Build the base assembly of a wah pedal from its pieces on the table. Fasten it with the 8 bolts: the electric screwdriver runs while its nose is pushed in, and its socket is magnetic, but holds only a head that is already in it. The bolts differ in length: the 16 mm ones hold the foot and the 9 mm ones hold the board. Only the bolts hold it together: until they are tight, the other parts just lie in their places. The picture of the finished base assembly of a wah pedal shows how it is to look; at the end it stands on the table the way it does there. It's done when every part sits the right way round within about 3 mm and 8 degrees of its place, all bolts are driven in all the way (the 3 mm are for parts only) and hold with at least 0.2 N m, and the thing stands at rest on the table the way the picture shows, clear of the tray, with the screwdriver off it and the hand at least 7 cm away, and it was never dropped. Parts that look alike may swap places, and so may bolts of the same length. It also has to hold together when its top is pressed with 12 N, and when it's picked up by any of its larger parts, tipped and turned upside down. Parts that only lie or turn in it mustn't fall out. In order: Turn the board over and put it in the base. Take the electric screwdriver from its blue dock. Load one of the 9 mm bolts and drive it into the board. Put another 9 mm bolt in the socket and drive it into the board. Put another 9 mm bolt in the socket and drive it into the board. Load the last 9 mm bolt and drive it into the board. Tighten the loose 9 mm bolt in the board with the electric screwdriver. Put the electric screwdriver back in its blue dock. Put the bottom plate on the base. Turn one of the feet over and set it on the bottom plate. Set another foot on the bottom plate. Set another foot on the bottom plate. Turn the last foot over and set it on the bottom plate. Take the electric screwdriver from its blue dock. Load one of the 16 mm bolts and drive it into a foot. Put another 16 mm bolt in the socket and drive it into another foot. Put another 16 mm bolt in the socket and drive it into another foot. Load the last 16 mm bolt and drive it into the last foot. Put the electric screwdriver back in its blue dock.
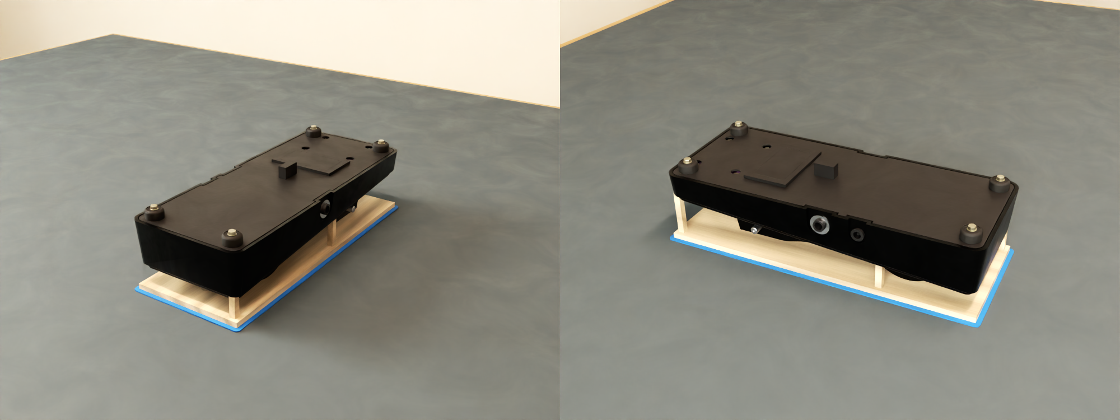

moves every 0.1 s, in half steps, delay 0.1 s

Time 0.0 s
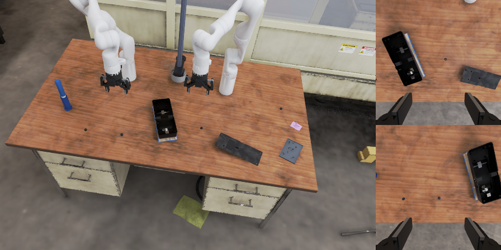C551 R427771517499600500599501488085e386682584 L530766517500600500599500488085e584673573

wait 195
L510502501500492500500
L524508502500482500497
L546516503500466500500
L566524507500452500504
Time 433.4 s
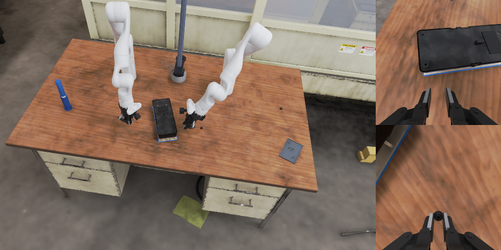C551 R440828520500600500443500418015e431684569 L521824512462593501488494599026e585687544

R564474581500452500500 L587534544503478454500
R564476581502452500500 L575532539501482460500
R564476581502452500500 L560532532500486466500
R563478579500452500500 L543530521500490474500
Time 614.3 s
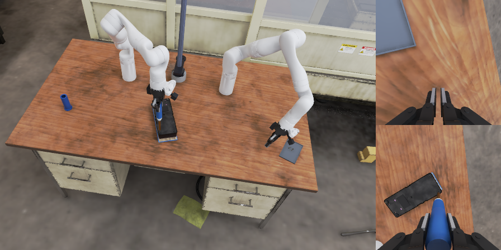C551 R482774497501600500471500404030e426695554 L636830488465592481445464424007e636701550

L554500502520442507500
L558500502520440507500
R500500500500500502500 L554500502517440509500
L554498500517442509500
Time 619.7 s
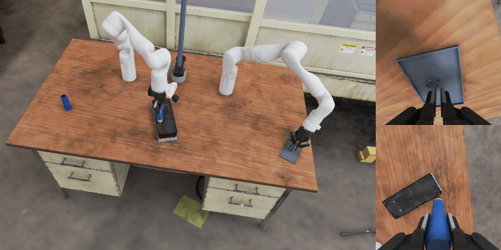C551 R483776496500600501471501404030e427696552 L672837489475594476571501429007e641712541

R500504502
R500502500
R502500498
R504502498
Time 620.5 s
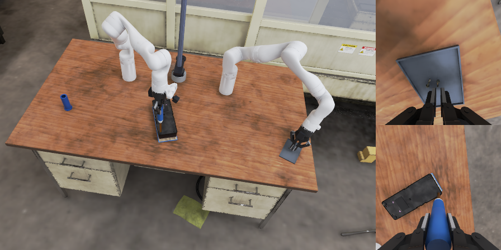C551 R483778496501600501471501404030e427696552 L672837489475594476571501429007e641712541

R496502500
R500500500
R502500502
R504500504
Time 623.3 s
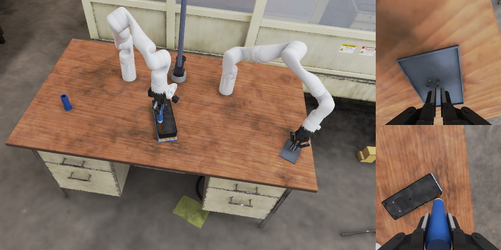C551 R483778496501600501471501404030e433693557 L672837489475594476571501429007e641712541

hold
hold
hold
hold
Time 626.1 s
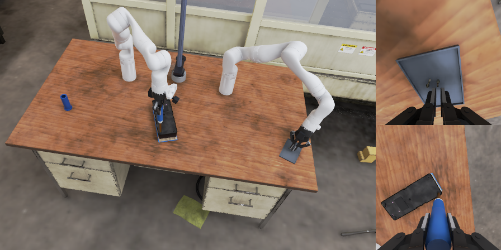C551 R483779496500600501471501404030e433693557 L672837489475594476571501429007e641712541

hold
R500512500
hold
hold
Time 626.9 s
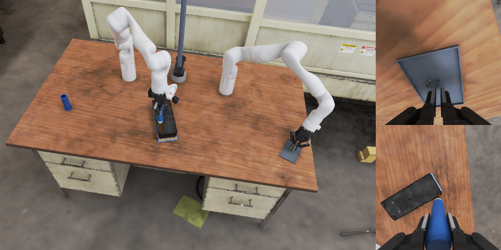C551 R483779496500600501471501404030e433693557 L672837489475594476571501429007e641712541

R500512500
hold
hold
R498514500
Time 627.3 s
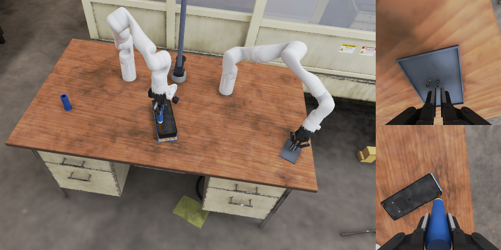C551 R483779496500600501471501404030e433693557 L672837489475594476571501429007e641712541

hold
hold
R500510500
hold
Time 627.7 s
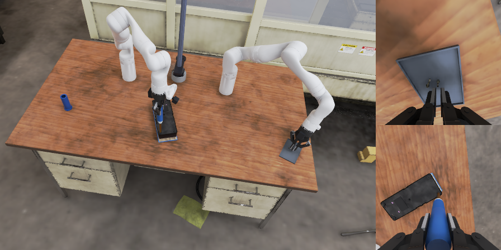C551 R483779496501600501471501404030e432693557 L672837489475594476571501429007e641712541

R500512500
hold
hold
hold
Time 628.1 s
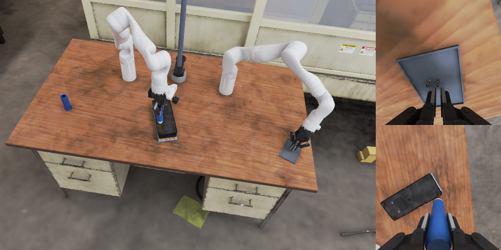C551 R483779496500600501471501404030e433693557 L672837489475594476571501429007e641712541

hold
R500512500
hold
R500514500
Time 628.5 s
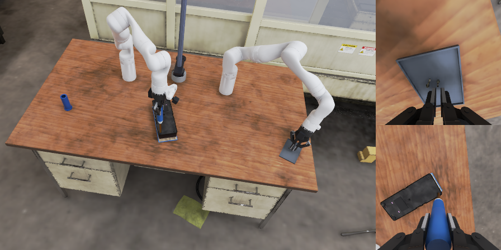C551 R483779496500600501471501404030e433693557 L672837489475594476571501429007e641712541

hold
hold
hold
hold
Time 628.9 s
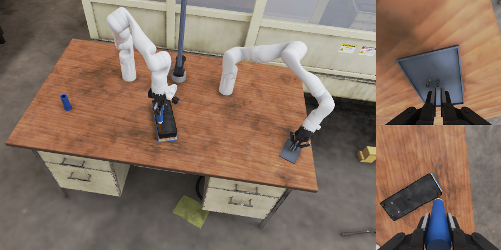C551 R483780496500600501471501404030e433693557 L672837489475594476571501429007e641712541

hold
hold
hold
hold
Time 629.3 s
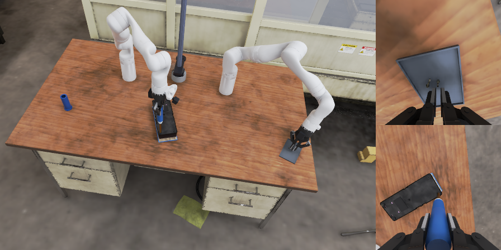C551 R483780496500600501471501404030e433693557 L672837489475594476571501429007e641712541

hold
hold
R498512500
hold
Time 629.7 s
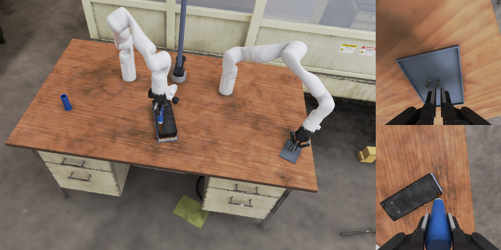C551 R483780496500600501471501404030e433693557 L672837489475594476571501429007e641712541

R500512500
R500512500
hold
hold
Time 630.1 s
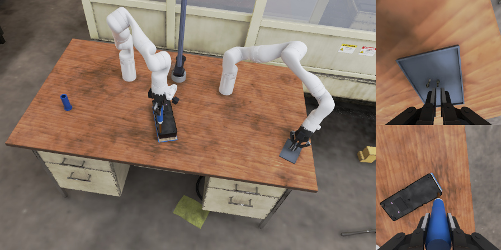C551 R483780496500600501471501404030e433693557 L672837489475594476571501429007e641712541

hold
hold
hold
hold
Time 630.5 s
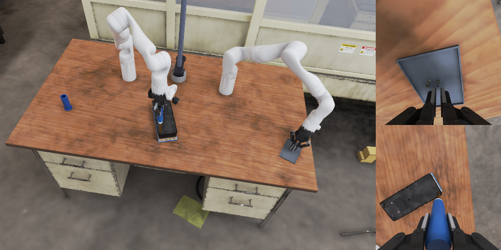C551 R483780496501600501471501404030e433693557 L672837489475594476571501429007e641712541

R500512500
hold
hold
hold
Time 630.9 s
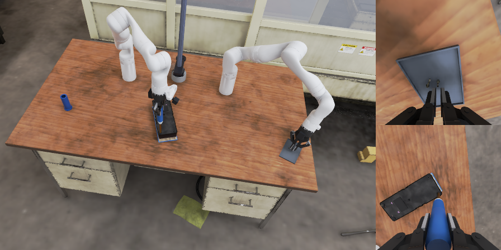C551 R483780496500600501471501404030e433693557 L672837489475594476571501429007e641712541

R498512500
hold
R498512500
hold
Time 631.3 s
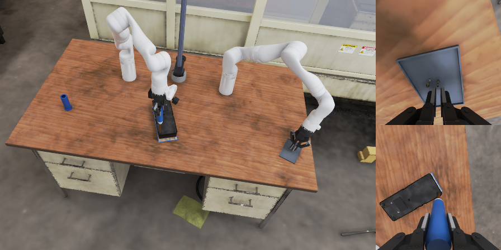C551 R483780496501600501471501404030e432693557 L672837489475594476571501429007e641712541

R500512500
hold
hold
hold
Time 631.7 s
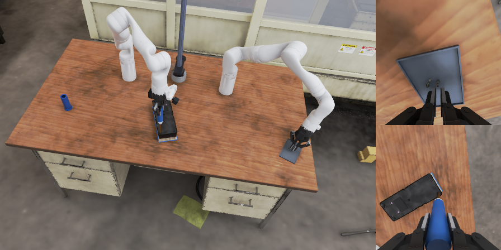C551 R483780496500600501471501404030e433693557 L672837489475594476571501429007e641712541

hold
hold
hold
hold
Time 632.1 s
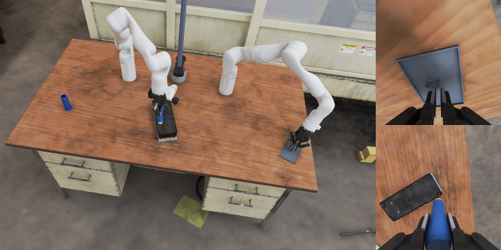C551 R483780496500600501471501404030e433693557 L672837489475594476571501429007e641712541

Re538486527
hold
hold
hold
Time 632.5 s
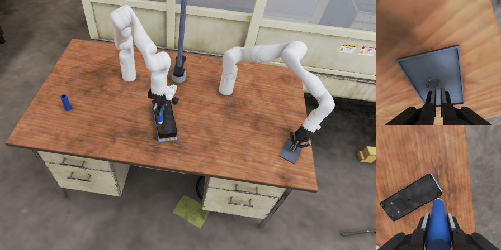C551 R483780496501600501471501404030e436691560 L672837489475594476571501429007e641712541

hold
hold
hold
hold
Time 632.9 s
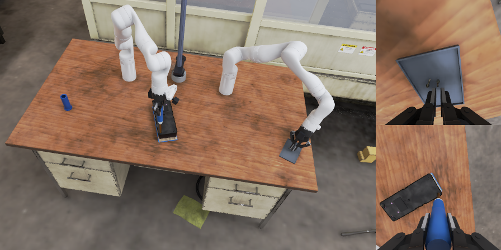C551 R483780496500600501471501404030e437691560 L672837489475594476571501429007e641712541

hold
hold
hold
hold
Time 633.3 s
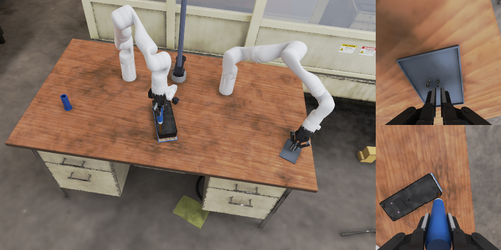C551 R483780496500600501471501404030e437691560 L672837489475594476571501429007e641712541

hold
hold
hold
hold
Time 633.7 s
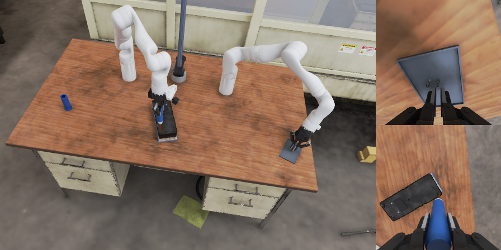C551 R483780496500600501471501404030e437691560 L672837489475594476571501429007e641712541

hold
hold
hold
hold
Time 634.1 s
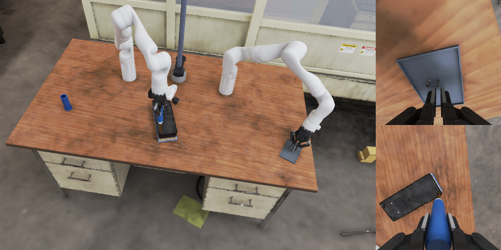C551 R483780496500600501471501404030e437691560 L672837489475594476571501429007e641712541

hold
hold
hold
hold
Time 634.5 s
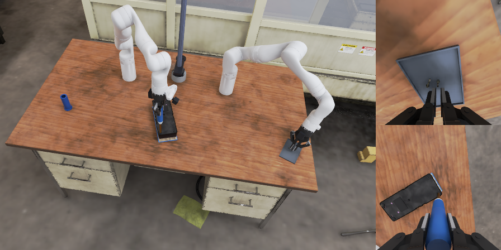C551 R483780496500600501471501404030e437691560 L672837489475594476571501429007e641712541

hold
hold
hold
hold
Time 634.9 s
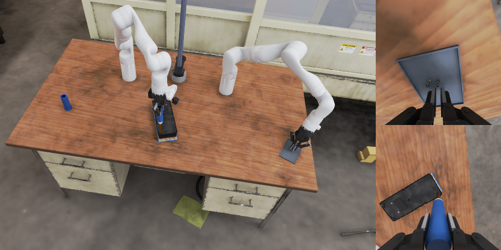C551 R483780496500600501471501404030e437691560 L672837489475594476571501429007e641712541

hold
hold
hold
hold
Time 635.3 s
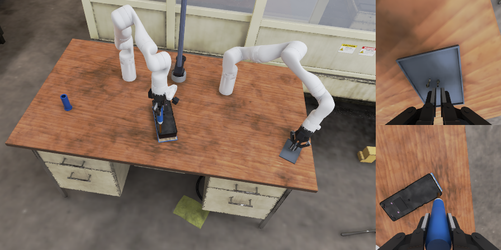C551 R483780496500600501471501404030e437691560 L672837489475594476571501429007e641712541

hold
hold
hold
hold
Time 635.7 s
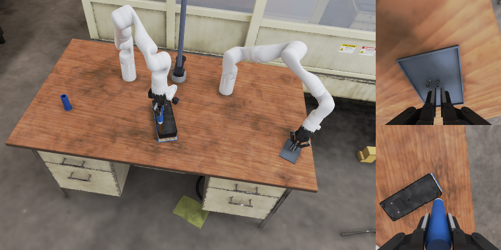C551 R483780496500600501471501404030e437691560 L672837489475594476571501429007e641712541

hold
hold
hold
hold
